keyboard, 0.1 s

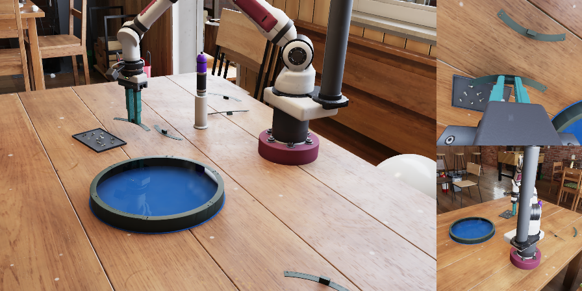R -231 520 1339, 0 100 1, 79 1 -61, 17. Camera 585, 1 41 91, 100 -3 0

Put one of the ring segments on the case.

> a3 r1 s14 q6 x5
